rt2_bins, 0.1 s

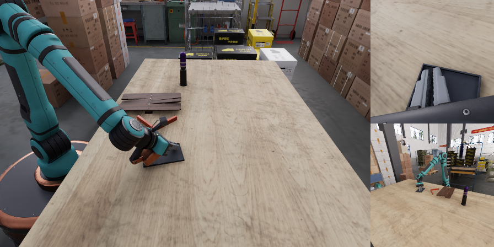R 640 -264 18, 66 39 -64, 51 -86 0, 6. Base. Camera 601 -898 572, 10 81 -58, 99 -14 -1

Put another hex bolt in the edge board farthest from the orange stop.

0 128 128 130 128 128 128 255 128 128 128
